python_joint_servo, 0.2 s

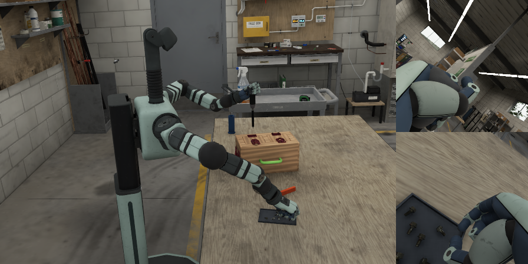R joints 113 76 34 107 20 26 -37, 485 -400 25, 14 25 -96, 87 -50 0, 3, tips 15 28 90, 15 50 92, 5 36 62, -8 34 55. L joints 98 58 63 110 -45 7 -8, 563 124 420, 17 -93 32, -93 -26 -26, 0, tips 33 -53 86, 17 -31 66, 4 -27 62, -7 -24 57. Torso joints 694. Base. Camera -135 -1635 892, 20 92 -34, 97 -23 -5
right.servo_j([1.967, 1.323, 0.589, 1.872, 0.356, 0.455, -0.639])
right.gripper.move(0.003)
right.move_thumb(0.015, 0.028, 0.090)
right.move_index(0.015, 0.050, 0.092)
right.move_middle(0.005, 0.036, 0.062)
right.move_ring(-0.008, 0.034, 0.055)
left.servo_j([1.711, 1.019, 1.101, 1.912, -0.788, 0.128, -0.132])
left.gripper.move(0.000)
left.move_thumb(0.033, -0.053, 0.086)
left.move_index(0.017, -0.031, 0.066)
left.move_middle(0.004, -0.027, 0.062)
left.move_ring(-0.007, -0.024, 0.057)
torso.move(0.694)
base.move(0.000, 0.000, 0.000)

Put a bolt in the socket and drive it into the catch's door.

right.servo_j([1.968, 1.325, 0.588, 1.873, 0.355, 0.455, -0.640])
right.gripper.move(0.002)
left.servo_j([1.666, 1.004, 1.081, 1.824, -0.827, 0.020, -0.095])
left.move_thumb(0.028, -0.063, 0.080)
left.move_index(0.017, -0.036, 0.043)
left.move_middle(0.005, -0.038, 0.043)
left.move_ring(-0.007, -0.037, 0.041)
